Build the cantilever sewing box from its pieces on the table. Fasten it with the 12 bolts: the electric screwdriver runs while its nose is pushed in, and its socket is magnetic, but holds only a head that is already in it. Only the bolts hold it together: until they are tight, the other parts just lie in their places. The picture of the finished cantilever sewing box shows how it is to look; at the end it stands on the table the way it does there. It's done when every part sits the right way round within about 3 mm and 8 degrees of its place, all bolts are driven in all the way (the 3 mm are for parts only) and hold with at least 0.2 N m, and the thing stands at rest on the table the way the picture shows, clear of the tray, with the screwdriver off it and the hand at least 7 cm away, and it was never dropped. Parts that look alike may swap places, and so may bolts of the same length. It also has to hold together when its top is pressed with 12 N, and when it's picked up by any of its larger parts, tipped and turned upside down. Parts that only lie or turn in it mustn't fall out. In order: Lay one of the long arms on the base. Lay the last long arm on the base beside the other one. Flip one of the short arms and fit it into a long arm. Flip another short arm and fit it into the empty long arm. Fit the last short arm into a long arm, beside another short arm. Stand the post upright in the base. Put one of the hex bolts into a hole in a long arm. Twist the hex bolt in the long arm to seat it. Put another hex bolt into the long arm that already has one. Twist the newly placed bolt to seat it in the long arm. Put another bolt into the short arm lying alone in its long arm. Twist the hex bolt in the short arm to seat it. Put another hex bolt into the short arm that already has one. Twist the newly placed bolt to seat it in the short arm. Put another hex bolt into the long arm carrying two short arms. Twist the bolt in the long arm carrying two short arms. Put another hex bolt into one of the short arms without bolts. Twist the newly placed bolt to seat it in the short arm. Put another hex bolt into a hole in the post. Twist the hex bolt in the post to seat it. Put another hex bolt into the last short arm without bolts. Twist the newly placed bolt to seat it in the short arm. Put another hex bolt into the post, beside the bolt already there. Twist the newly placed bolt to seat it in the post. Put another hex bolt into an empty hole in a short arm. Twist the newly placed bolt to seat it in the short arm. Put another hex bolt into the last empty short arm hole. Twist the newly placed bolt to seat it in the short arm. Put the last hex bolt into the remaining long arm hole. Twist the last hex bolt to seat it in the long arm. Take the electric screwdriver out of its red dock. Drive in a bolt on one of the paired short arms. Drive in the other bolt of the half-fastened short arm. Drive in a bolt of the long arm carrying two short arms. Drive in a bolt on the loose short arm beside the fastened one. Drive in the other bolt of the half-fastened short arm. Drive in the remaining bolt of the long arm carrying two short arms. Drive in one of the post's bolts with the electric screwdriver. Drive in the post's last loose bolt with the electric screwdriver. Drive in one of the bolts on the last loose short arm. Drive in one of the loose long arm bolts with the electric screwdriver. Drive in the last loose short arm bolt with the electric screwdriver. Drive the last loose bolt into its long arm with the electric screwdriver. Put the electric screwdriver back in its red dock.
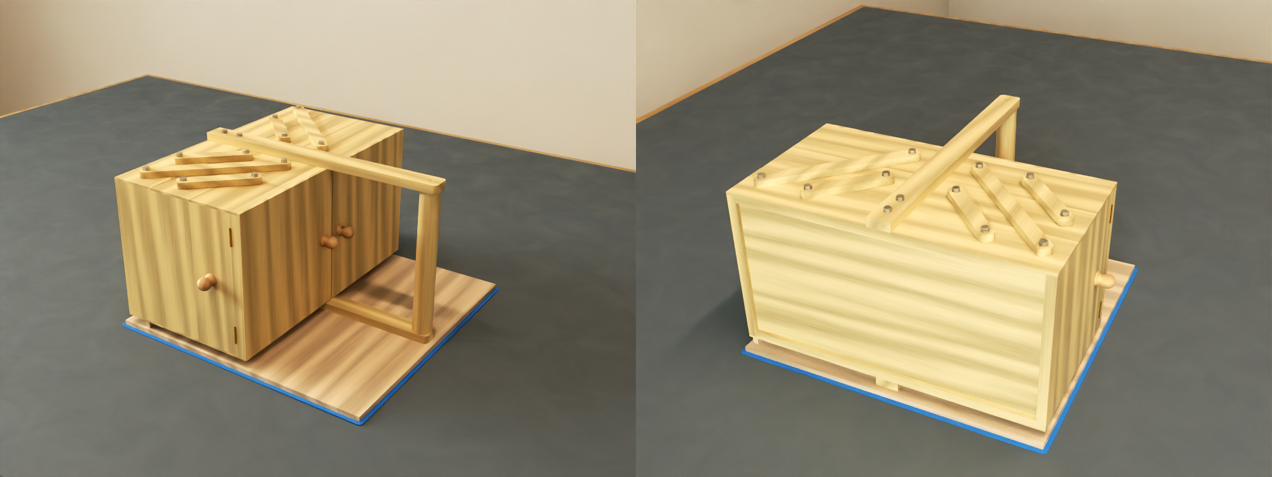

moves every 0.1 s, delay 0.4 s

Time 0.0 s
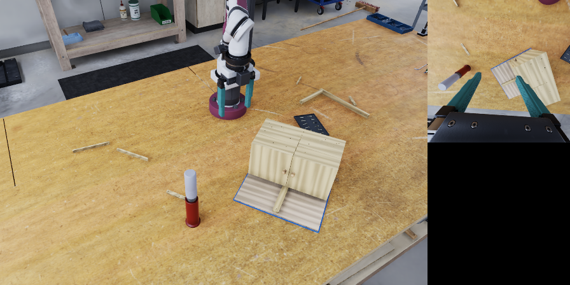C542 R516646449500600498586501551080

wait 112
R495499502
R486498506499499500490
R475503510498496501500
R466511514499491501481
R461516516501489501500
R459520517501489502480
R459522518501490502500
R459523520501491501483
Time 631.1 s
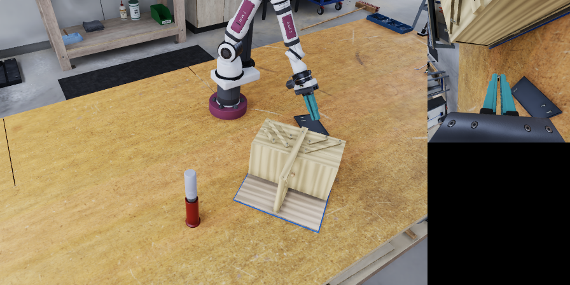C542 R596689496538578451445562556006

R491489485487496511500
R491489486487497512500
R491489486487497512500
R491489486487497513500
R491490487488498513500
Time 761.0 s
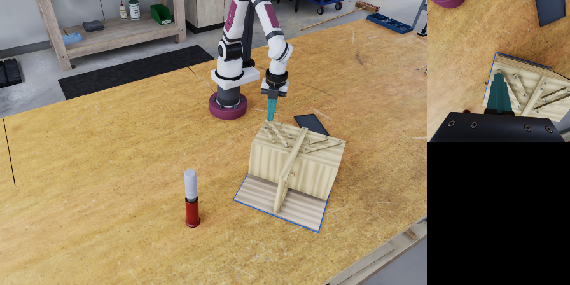C542 R549675477499600499597501474000

R500502500
hold
hold
R501501500
hold
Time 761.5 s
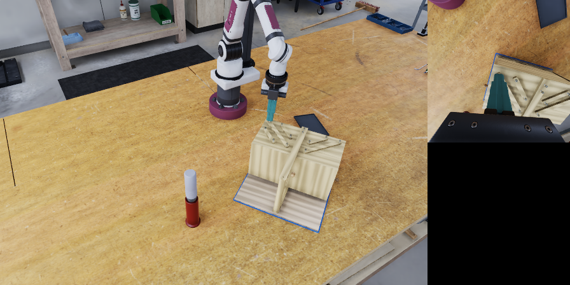C542 R549677478499600499597501474000

R500501500500488500500
R500501500500466500500
R500501500500452500500
R500501500500447500500
R500501500500447500500
R500501500500447501500
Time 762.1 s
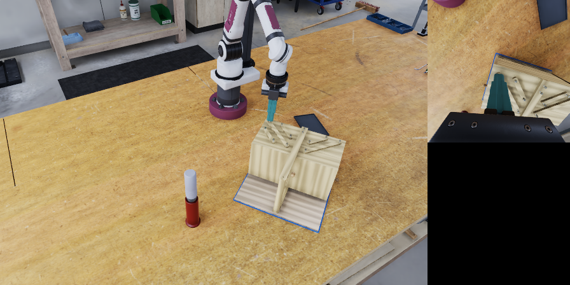C542 R549677478499600499598501482000

R500501500500447501500
R500501500500447500500
R500501500500446500500
R499501500500446500500
R499501500500447500500
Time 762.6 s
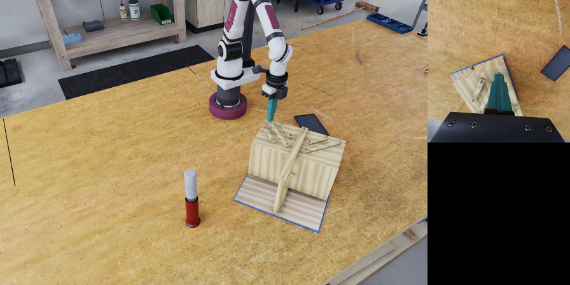C542 R550677478500600499571501570000

R500501500500447500500
R500501500500447500500
R500501500500447500500
R500501500500447500500
R500501500500447500500
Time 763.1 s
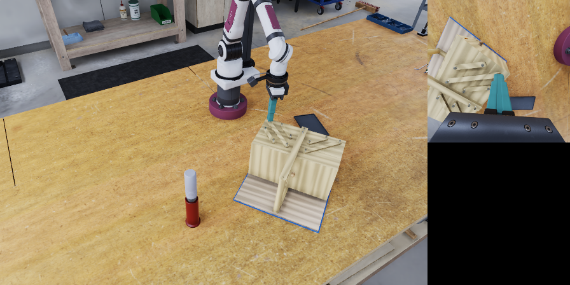C542 R550677479501600500478501598000

R500501500500459500500
R500501500500480499500
hold
hold
hold
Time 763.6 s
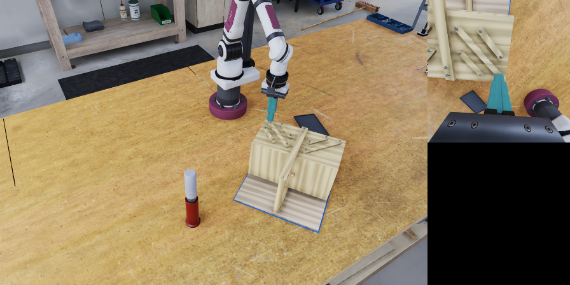C542 R549677479501600501410501543000

hold
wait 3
R500501500500506500500
R500501500500527500500
R500501500500545500500
R500501500500552500500
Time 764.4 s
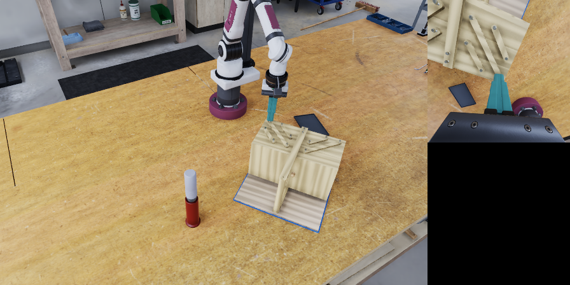C542 R549677479502600501401501517000

R500501500500554500500
R500501500500554500500
R500501500500554500500
R500501500500554500500
R500501500501554500500
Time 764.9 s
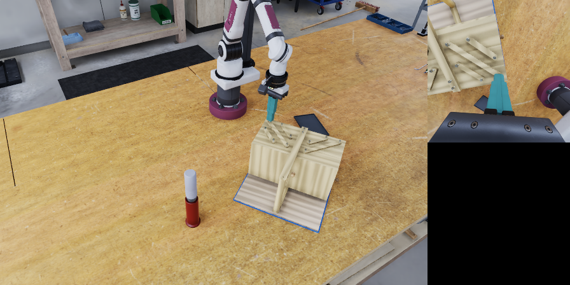C542 R549677479502600500426501568000

R500501501501554500500
R500501501500554500500
R500501500500553500500
R500501500500553500500
R500501500500554500500
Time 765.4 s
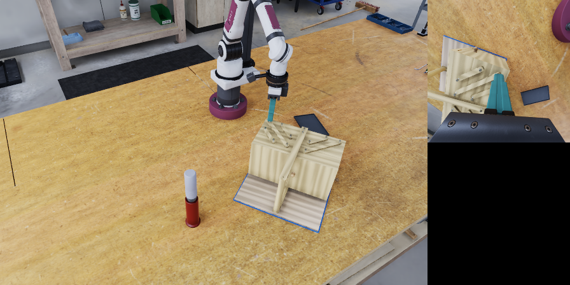C542 R550677479501600499519501598000

R499501500500554500500
R499501500500553500500
R500501500500553499500
R500501500500554499500
R500501500500554500500
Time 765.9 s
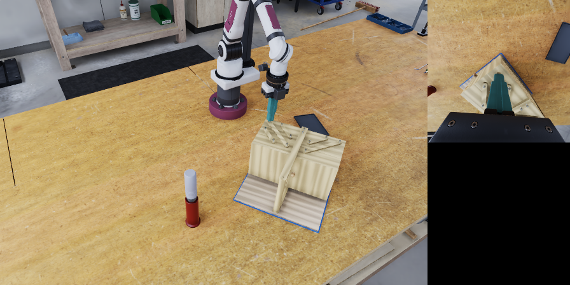C542 R550677478499600498597501526000

R500501501500554500500
R500501501500554500500
R500501500500554500500
R500501500500553499500
R500501500500553499500
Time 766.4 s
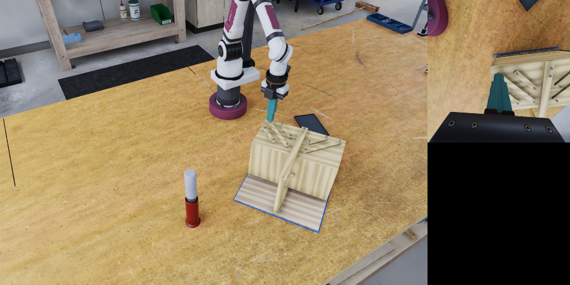C542 R549677478498600499573501432000

R500501500500554500500
R500501500500554500500
R500501500500554500500
R500501500500553500500
R500501500500546500500
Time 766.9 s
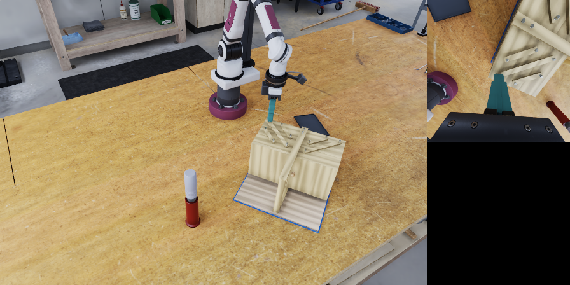C542 R549677478499600501480501402000

R500501500500527500500
R500501500500509500500
hold
hold
hold
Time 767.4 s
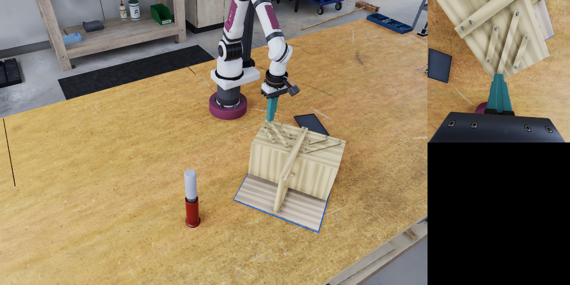C542 R548677479500600502410501456000

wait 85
R499495500499501499500
R496486499498501497514
R489483496498502493508
R482487492498503488520
R478491488498503486500
R477494485497503485525
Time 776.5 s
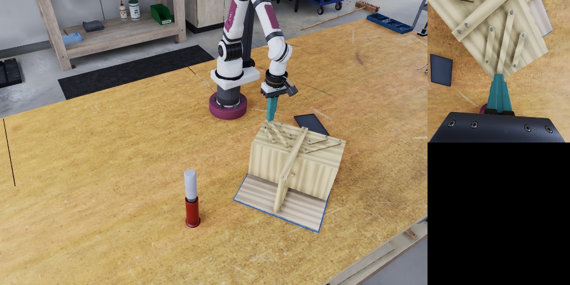C542 R548676479501600501409501459000

R477497482495503485500
R476498478494503485517
R474499474491503486500
R473500471489503488507
R471501469487503490500
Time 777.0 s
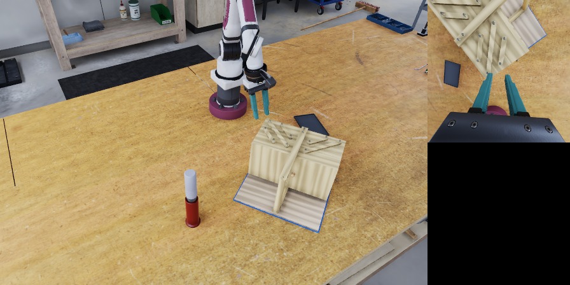C542 R540670474520598497409518463028

R469501467485503492500
R468502465484503494500
R467503464483503496500
R466503463483503498500
R465503462483503500500
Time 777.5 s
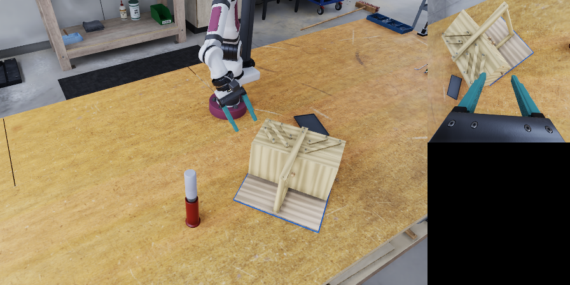C542 R524669459548585478415538462058

R464504462482503502500
R464504463482503503500
R465504464483503505500
R466505464483503506500
R469506464484502506500
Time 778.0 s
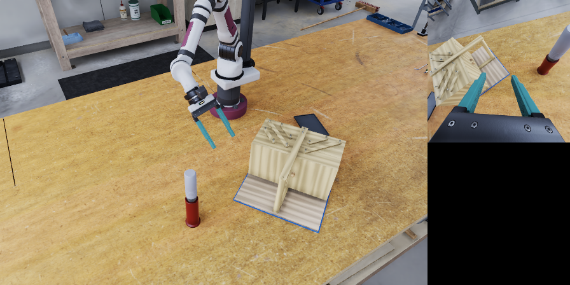C542 R508670441553572455417533456058

R472507465487502506500
R480507471491502505500
R490506479494501504500
R497504488
R500502495
